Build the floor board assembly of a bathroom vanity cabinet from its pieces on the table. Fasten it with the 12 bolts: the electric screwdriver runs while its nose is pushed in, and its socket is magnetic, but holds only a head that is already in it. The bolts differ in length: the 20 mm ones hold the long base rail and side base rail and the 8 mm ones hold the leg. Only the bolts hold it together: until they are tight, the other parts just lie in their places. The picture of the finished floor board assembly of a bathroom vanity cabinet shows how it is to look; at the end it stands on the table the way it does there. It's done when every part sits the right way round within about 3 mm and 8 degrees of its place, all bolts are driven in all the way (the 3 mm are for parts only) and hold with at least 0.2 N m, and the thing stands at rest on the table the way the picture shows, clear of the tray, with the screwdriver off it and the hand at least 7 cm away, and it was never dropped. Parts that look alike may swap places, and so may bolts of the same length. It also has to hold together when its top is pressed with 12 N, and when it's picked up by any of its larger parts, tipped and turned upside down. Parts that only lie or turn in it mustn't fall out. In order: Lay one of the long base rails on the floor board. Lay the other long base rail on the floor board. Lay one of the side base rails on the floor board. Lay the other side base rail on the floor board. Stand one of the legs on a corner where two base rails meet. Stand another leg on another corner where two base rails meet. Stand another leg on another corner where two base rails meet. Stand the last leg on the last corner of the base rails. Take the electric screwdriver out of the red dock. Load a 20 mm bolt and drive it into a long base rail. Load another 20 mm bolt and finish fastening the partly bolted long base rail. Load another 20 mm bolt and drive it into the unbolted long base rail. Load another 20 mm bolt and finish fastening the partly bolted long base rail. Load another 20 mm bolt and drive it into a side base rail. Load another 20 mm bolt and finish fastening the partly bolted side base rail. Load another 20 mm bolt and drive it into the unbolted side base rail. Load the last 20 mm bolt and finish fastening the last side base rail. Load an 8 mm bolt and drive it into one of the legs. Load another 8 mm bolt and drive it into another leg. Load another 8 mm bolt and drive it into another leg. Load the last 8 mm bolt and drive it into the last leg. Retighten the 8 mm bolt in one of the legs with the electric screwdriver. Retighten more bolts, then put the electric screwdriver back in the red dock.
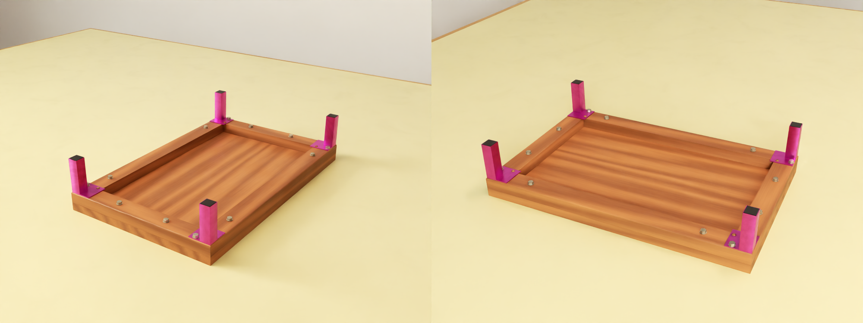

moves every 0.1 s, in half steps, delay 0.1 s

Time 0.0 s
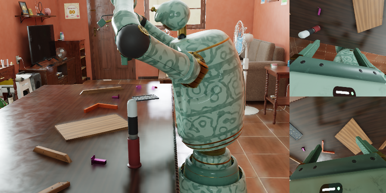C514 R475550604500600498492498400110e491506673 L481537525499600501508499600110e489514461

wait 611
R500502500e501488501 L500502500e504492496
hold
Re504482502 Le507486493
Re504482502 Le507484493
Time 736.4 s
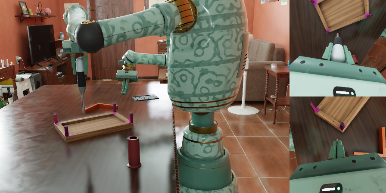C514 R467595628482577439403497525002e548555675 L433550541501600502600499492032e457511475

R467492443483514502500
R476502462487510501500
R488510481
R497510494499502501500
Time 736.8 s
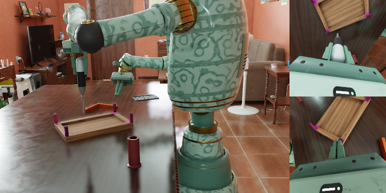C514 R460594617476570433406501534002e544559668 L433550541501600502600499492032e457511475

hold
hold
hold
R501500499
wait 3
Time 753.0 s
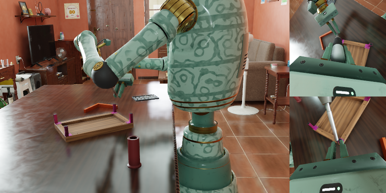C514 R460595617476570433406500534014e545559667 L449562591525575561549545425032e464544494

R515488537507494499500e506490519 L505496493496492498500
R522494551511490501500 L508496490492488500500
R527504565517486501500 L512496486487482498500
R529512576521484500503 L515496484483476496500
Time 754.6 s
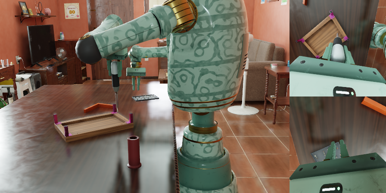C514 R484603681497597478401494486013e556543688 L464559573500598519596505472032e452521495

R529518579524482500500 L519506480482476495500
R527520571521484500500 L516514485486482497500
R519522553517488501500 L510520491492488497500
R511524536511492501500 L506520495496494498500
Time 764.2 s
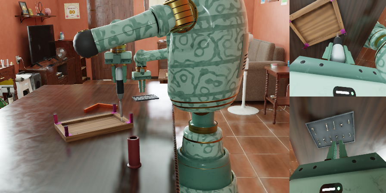C514 R491612704499600500405499469010e560543689 L468565568501600503600499492032e450518499

L502506493e505512493
L502508490
L500508492
L499506496
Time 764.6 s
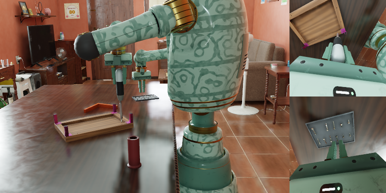C514 R491612704499600500405499469010e560543689 L468567567501600503600499492032e451520498

L501506499
L501504499
L501504499
L500504500
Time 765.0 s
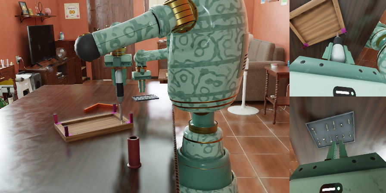C514 R491612704499600500405499469010e560543689 L468568567501600503600499492032e452521497

hold
hold
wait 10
L501500499
L501496499
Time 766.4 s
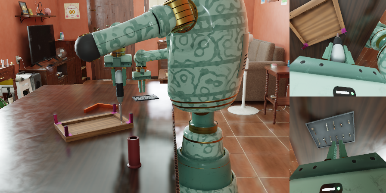C514 R491612704499600500405499469010e560543689 L468568567501600503600499492032e452521497

hold
hold
L499500499
hold
hold
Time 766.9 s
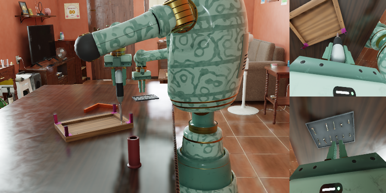C514 R491612704499600500405499469010e560543689 L468568567501600503600499492032e452521497

L500500497
L503500497
L504500499
L503502500
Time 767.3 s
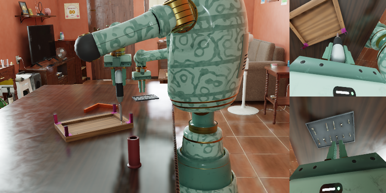C514 R491612704499600500405499469010e560543689 L468568566501600504600499492032e452521496

L500502503
hold
L500504500
L500504497
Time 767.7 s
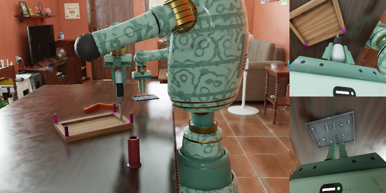C514 R491612704499600500405499469010e560543689 L468568567501600503600499492032e451521497

hold
hold
hold
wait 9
L501498499
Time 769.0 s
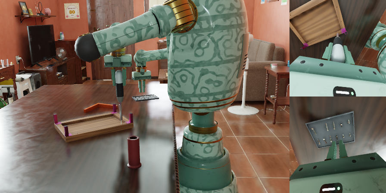C514 R491612704499600500405499469010e560543689 L468568567501600503600499492032e452521496

L501496499
hold
L500500500
hold
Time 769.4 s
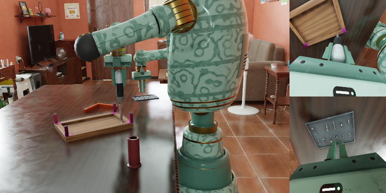C514 R491612704499600500405499469010e560543689 L468568566501600503600499492032e452521496

L499498499
L500496497
L502496496
L504498499
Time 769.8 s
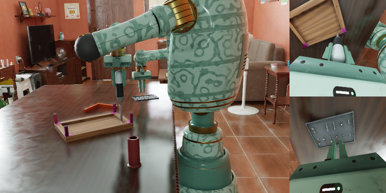C514 R491612704499600500405499469010e560543689 L468568566502600503600499492032e452521496

L504498502
L501498504
L498498504
L500500500
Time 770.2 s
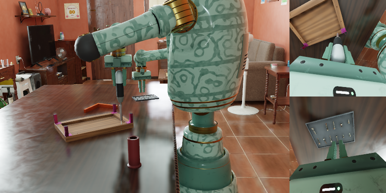C514 R491612704499600500405499469010e560543689 L468569567501600503600499492032e452521497

L502502496
hold
hold
hold
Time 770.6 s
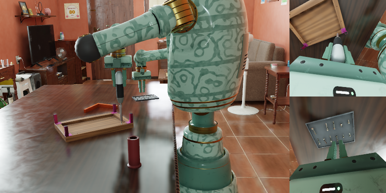C514 R491612704499600500405499469010e560543689 L468569566501600503600499492032e452521496

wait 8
L500498500
L500504500
L501508499
L501508499
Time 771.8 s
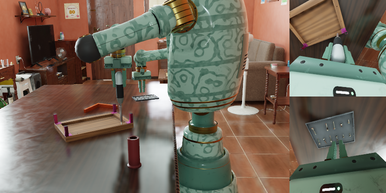C514 R491612704499600500405499469010e560543689 L468570566501600503600499492032e452522496

L501508499
L500508500
L500508500
L501510499
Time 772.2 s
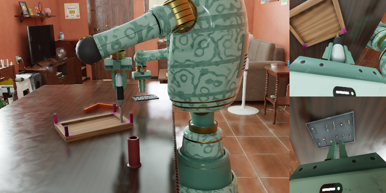C514 R491612704499600500405499469010e560543689 L468572566501600503600499492032e453523496

hold
hold
hold
hold
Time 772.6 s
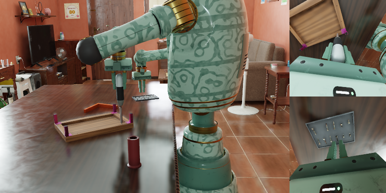C514 R491612704499600500405499469010e560543689 L468572566501600503600499492032e453524496

hold
L500506500e490468501
L500508500
hold
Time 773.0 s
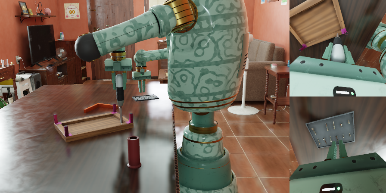C514 R491611704499600500405499468010e560543689 L468572566501600503600499492032e452521496

hold
L500508497
hold
hold
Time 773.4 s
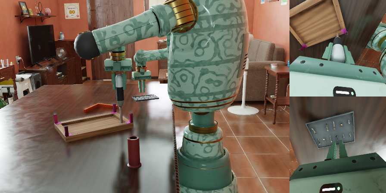C514 R491612704499600500405499468010e560543688 L468573566502600503600499492032e451519496

hold
hold
hold
L501508499
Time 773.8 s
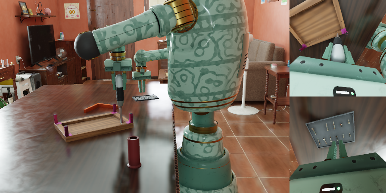C514 R491612704499600500405499469010e560543689 L468573566501600503600499492032e451520496

hold
hold
hold
hold
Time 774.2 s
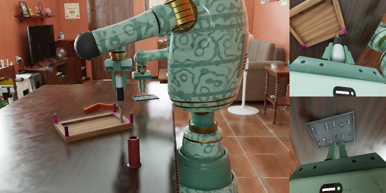C514 R491612704499600500405499469010e560543689 L468573566501600503600499492032e451520496

hold
hold
L500508500
hold
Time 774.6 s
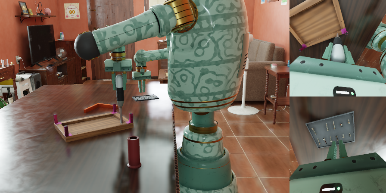C514 R491612704499600500405499469010e560543689 L468573566501600503600499492032e451520496

hold
hold
hold
L501508499
